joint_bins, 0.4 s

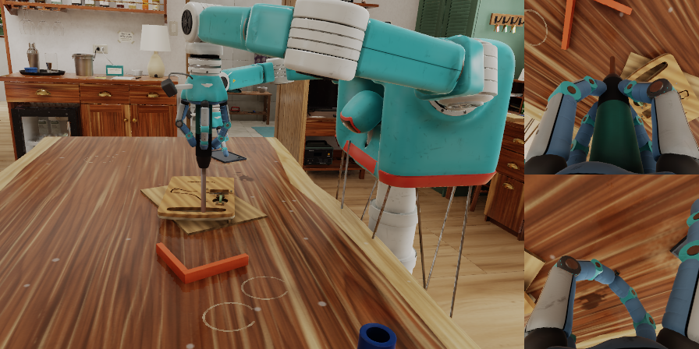R joints 57 68 -59 100 -98 84 18, 466 -358 831, 0 -1 -100, -91 -41 0, 0, tips 0 -6 111, 90 0 114, 0 6 111, -91 0 113. L joints 91 49 -71 93 -83 93 66, 490 166 981, 1 0 -100, 100 4 1, 24, tips 0 19 122, 16 0 122, 0 -19 123, -22 0 123. Torso joints 396. Base. Camera 477 953 1166, -12 -95 -30, -99 12 5

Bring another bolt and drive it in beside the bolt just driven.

139 102 123 129 120 137 153 0 128 128 128 128 128 128 128 128 128 128 128 128 128 129 128 128 128 128 127 20 128 128 128 128 128 128 128 128 128 128 128 128 128 128 128 128
